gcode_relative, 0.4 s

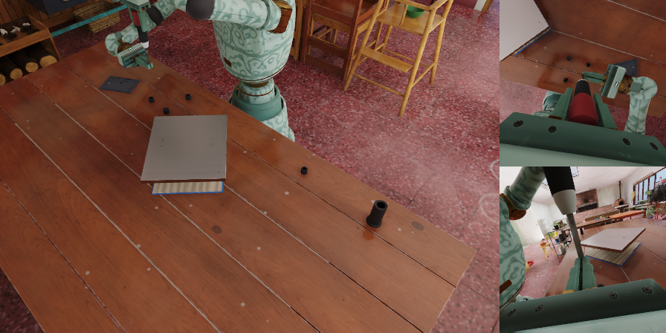R 503 -25 176, -26 97 -5, 97 26 0, 2. L 503 -15 341, 0 0 -100, 25 -97 0, 37. Base. Camera 896 1237 972, -38 -55 -74, -82 57 -1

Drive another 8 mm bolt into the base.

T1 G91 G1 X0.3 Y0.0 Z-1.2 A0.3 B-0.2 C0.0 S6.9
T2 G91 G1 X-0.5 Y0.2 Z-0.1 A0.0 B0.0 C0.0 S0.0
